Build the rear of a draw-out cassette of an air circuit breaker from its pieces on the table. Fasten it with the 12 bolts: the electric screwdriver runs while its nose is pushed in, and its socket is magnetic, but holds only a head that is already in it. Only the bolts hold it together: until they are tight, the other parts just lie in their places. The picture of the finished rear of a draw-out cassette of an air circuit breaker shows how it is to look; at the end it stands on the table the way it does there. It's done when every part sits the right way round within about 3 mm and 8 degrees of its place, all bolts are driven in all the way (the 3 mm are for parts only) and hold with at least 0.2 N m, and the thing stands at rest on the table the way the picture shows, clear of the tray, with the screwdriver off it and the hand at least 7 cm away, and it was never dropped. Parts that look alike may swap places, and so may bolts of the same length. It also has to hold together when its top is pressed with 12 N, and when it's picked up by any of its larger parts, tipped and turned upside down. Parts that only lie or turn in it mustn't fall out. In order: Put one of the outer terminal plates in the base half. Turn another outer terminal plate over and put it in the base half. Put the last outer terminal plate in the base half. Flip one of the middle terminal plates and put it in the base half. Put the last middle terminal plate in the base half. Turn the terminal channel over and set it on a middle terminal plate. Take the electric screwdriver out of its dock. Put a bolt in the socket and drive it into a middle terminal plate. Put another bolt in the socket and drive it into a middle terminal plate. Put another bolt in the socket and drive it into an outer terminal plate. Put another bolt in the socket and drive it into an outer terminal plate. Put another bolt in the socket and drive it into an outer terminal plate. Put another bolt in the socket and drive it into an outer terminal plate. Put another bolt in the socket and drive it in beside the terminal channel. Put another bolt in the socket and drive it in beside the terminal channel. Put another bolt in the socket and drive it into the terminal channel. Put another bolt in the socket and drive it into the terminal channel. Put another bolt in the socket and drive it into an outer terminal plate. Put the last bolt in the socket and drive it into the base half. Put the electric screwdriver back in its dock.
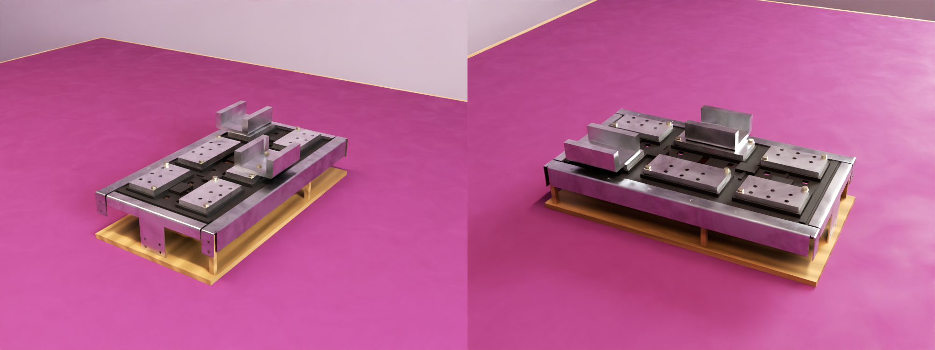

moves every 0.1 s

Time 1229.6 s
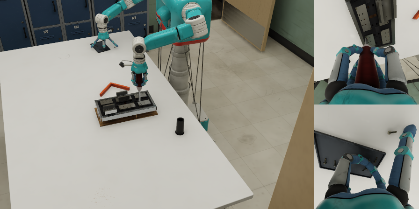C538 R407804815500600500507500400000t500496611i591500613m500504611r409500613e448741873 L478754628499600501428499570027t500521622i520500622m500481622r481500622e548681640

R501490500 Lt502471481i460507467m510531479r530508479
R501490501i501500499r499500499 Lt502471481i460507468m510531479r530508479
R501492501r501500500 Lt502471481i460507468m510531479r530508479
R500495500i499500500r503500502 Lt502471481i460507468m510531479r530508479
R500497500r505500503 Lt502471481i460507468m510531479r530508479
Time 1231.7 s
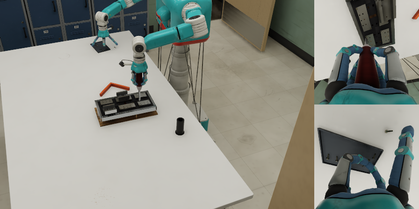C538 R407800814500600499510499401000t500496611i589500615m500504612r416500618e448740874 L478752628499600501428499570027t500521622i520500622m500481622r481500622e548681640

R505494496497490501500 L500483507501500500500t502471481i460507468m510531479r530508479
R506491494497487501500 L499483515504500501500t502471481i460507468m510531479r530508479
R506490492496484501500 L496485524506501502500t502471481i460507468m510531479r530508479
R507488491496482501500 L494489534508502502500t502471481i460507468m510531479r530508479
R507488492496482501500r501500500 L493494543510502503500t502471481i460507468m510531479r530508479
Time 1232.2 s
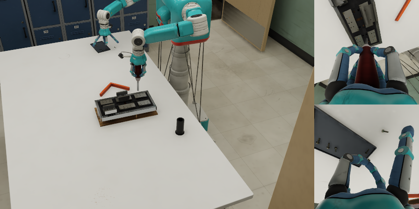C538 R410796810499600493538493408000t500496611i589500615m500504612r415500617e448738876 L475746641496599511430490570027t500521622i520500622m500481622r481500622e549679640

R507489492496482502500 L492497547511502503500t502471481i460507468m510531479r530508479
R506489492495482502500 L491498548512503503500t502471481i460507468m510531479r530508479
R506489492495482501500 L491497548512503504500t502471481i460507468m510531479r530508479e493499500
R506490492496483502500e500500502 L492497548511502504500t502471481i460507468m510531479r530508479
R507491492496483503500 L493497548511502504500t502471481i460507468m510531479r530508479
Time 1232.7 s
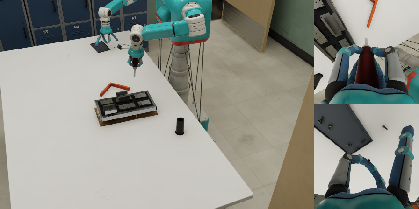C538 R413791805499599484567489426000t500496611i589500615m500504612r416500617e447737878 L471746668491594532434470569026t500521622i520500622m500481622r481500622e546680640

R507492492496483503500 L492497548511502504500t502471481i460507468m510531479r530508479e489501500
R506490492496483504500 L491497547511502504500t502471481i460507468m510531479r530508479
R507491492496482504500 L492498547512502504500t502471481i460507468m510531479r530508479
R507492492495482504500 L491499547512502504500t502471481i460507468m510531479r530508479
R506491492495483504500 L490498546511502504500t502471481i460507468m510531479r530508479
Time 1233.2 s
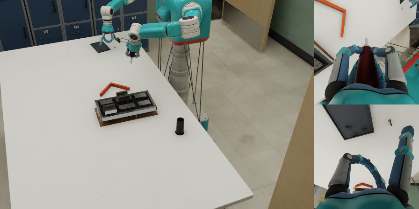C538 R416787800499597476588490453000t500496611i589500615m500504612r416500617e447735879 L465746694486584552440451563026t500521622i520500622m500481622r481500622e539682640

R506491492496483504500 L490498547511502504500t502470480i460507467m510531479r530508479e479506503
R507491492496483504500 L491498547511502504500t502470480i460507467m510531479r530508479
R507492492496483505500 L491499545510502504500t502471481i460507468m510531479r530508479
R506492492496483506500 L492499541509502504500t502471481i460507468m510531479r530508479
R507493492496483506500 L494501534508501504500t502471481i460507468m510531479r530508479
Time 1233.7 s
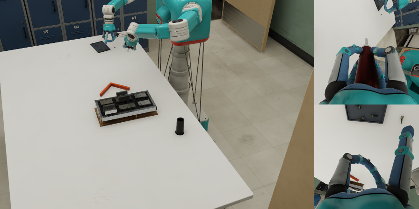C538 R419784795499595469599496485000t500496611i589500615m500504612r416500617e447734880 L460747719483572567446436555026t500521622i520500622m500481622r481500622e527687642

R507493492495484506500 L496503526505501503500t502470480i460507467m510531479r530508479
R507494492495484506500 L498502517503500501500t502470480i460507467m510531479r530508479
R507494492496483506500 L500501509501500500500t502471481i460507468m510531479r530508479
R507494492496483507500 L501500503t502471481i460507468m510531479r530508479
R507493492496484507500 Lt502471480i460507467m510531479r530508479
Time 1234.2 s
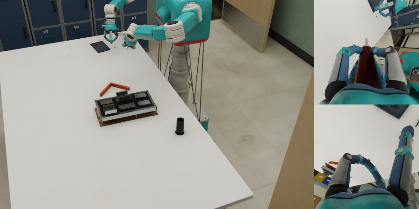C538 R423781791499592460598509516000t500496611i589500615m500504612r416500617e447734880 L459749725483570570447434553026t500521622i520500622m500481622r481500622e521690644

R507494492496484507500 L501498500t502470480i460507467m510531479r530508479
R507494492496484508500 Lt502470480i460507467m510531479r530508479
R507495491496484508500 Lt502471481i460507468m510531479r530508479
R507495492496484508500 Lt502471481i460507468m510531479r530508479
R508494492495484508500 Lt502471481i460507468m510531479r530508479
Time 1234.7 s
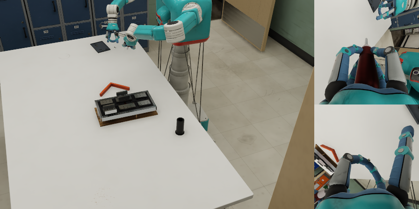C538 R426779786498588453587525544000t500496611i589500615m500504612r416500617e447734880 L459749725483570570447434553026t500521622i520500622m500481622r481500622e521690644

R508495492495485508500 Lt502471480i460507467m510531479r530508479
R508495492496485509500 Lt502470480i460507467m510531479r530508479
R507495491496485509500 Lt502471480i460507467m510531479r530508479
R507496492496485509500 Lt502471481i460507468m510531479r530508479
R507496492496485510500 Lt502471481i460507468m510531479r530508479
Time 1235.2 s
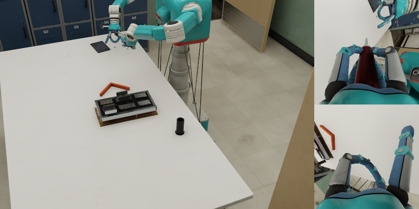C538 R430777781498584446565542563000t500496611i589500615m500504612r416500617e447734880 L459749725483570570447434553026t500521622i520500622m500481622r481500622e521690644

R507496492496485510500 Lt502471481i460507468m510531479r530508479
R506495492495485510500 Lt502471480i460507467m510531479r530508479
R507496492495485510500 Lt502471480i460507467m510531479r530508479
R507497492496486511500 Lt502471481i460507468m510531479r530508479
R507497491496486511500 Lt502471481i460507467m510531479r530508479
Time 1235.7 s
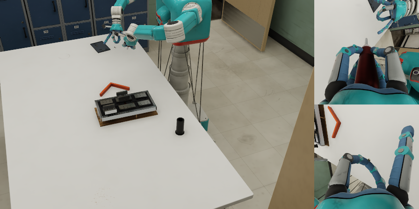C538 R433776776498579439536557574000t500496611i589500615m500504612r416500617e447735880 L459749725483570570447434553026t500521622i520500622m500481622r481500622e521690644

R507496492496486511500 Lt502471481i460507467m510531479r530508479
R507496492496486511500 Lt502471481i460507468m510531479r530508479
R506497492496486511500 Lt502471481i460507468m510531479r530508479
R506498492496487512500 Lt502471481i460507468m510531479r530508479
R507497491496488512500 Lt502471481i460507468m510531479r530508479
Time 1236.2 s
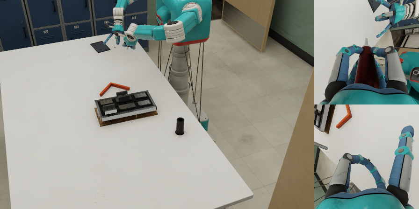C538 R436775771498574433502567574000t500496611i589500615m500504612r416500617e447735879 L459749725483570570447434553026t500521622i520500622m500481622r481500622e521690644

R508497492496487512500 Lt502471481i460507468m510531479r530508479
R507497492496487512500 Lt502471481i460507468m510531479r530508479
R507497492495487513500 Lt502471481i460507468m510531479r530508479
R507497492495487513500 Lt502471481i460507468m510531479r530508479
R507497493496488512500 Lt502471481i460507468m510531479r530508479
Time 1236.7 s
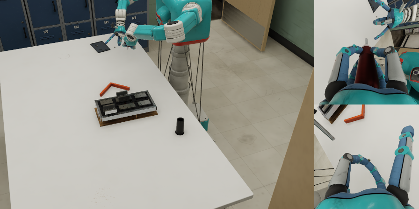C538 R439775766498568427469569565000t500496611i589500615m500504612r416500617e447736878 L459749725483570570447434553026t500521622i520500622m500481622r481500622e521690644

R507497492496488513500 Lt502471481i460507468m510531479r530508479
R507498492496488514500 Lt502471481i460507468m510531479r530508479
R507498492496489514500e498497496 Lt502471481i460507468m510531479r530508479
R507497492496489514500 Lt502471481i460507468m510531479r530508479
R507497491496489514500 Lt502471481i460507468m510531479r530508479
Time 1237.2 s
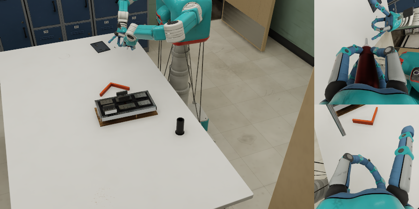C538 R443774761497562422439561550000t500496611i589500615m500504612r416500617e446735876 L459749725483570570447434553026t500521622i520500622m500481622r481500622e521689644

R507498491496489514500 Lt502471481i460507468m510531479r530508479
R507499492496489514500 Lt502471481i460507468m510531479r530508479
R507499492496490514500 Lt502471481i460507468m510531479r530508479
R507498492496490514500 Lt502471481i460507468m510531479r530508479
R507498492496490514500 Lt502471481i460507468m510531479r530508479
